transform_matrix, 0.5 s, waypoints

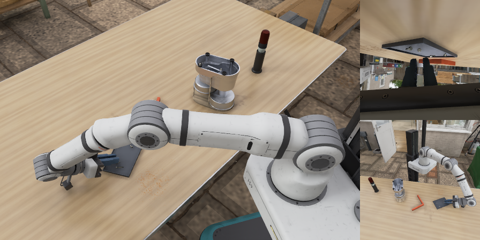R 548 -291 795, -82 -28 -50, 40 -90 -15, 10. Base. Camera 508 372 1679, -19 -65 -74, -96 27 1
matrix: 0.412 0.402 -0.818 0.548 0.321 -0.904 -0.282 -0.291 -0.853 -0.146 -0.501 0.795; gripper: 0.010
base: 0.000 0.000 0.000

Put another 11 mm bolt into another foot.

matrix: 0.428 0.350 -0.833 0.547 0.298 -0.925 -0.236 -0.290 -0.853 -0.147 -0.500 0.778
